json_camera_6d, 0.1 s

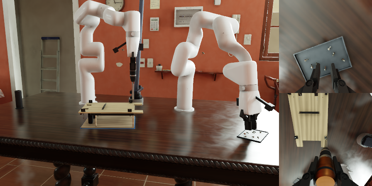R -36 -148 1246, -1 98 18, -2 -18 98, 34. L 501 140 1037, 8 100 4, -87 9 -48, 26. Camera 386, 1 -98 -19
{"right": {"position": [-0.036, -0.148, 1.246], "rotation": [-1.000, -0.005, -0.026, -0.024, -0.184, 0.983], "gripper": 0.034}, "left": {"position": [0.501, 0.140, 1.037], "rotation": [0.482, 0.001, -0.876, -0.873, 0.086, -0.480], "gripper": 0.026}}

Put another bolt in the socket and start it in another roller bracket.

{"right": {"position": [-0.036, -0.149, 1.246], "rotation": [-1.000, -0.005, -0.026, -0.024, -0.184, 0.983], "gripper": 0.024}, "left": {"position": [0.501, 0.141, 1.037], "rotation": [0.482, 0.001, -0.876, -0.873, 0.087, -0.481], "gripper": 0.010}}
